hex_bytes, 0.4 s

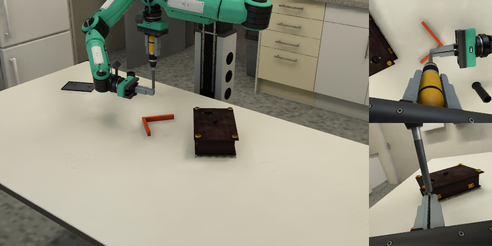R -124 720 1685, 95 9 -29, -29 0 -96, 2. L -113 555 1682, -1 100 0, -80 0 60, 30. Base. Camera 860, 0 45 89, 100 -1 0

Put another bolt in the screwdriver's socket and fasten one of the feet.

800800800800800800FFF7FF801863800800800D16800800800
